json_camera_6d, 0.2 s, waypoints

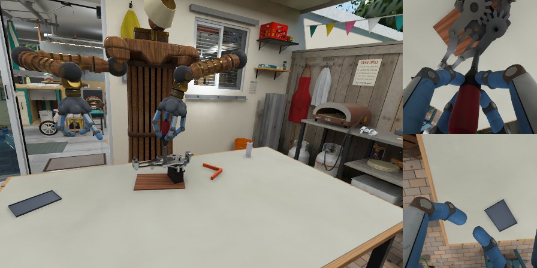R -576 6 926, -7 96 27, -41 22 -89, 22, tips 0 -20 163, 146 0 158, 0 21 163, -146 0 157. L -165 7 915, -30 95 13, 87 21 45, 32, tips 0 26 176, 24 -2 176, -2 -25 176, -26 1 176. Base. Camera 540, 7 -96 -27
{"right": {"position": [-0.576, 0.006, 0.926], "rotation": [0.912, 0.173, -0.373, -0.405, 0.223, -0.887], "gripper": 0.022, "thumb": [0.000, -0.020, 0.163], "index": [0.146, 0.000, 0.158], "middle": [0.000, 0.021, 0.163], "ring": [-0.146, 0.000, 0.157]}, "left": {"position": [-0.165, 0.007, 0.915], "rotation": [-0.404, -0.245, 0.881, 0.866, 0.209, 0.455], "gripper": 0.032, "thumb": [0.000, 0.026, 0.176], "index": [0.024, -0.002, 0.176], "middle": [-0.002, -0.025, 0.176], "ring": [-0.026, 0.001, 0.176]}, "base": [0.000, 0.000, 0.000]}

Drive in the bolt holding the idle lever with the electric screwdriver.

{"right": {"position": [-0.576, 0.006, 0.925], "rotation": [0.911, 0.173, -0.373, -0.405, 0.223, -0.887], "gripper": 0.022, "thumb": [0.000, -0.020, 0.163], "index": [0.145, 0.000, 0.158], "middle": [0.000, 0.020, 0.163], "ring": [-0.147, 0.000, 0.157]}, "left": {"position": [-0.165, 0.010, 0.916], "rotation": [-0.400, -0.249, 0.882, 0.867, 0.209, 0.452], "gripper": 0.017, "thumb": [0.000, 0.005, 0.165], "index": [-0.005, 0.001, 0.157], "middle": [0.000, 0.005, 0.158], "ring": [0.006, -0.001, 0.157]}, "base": [0.000, 0.000, 0.000]}
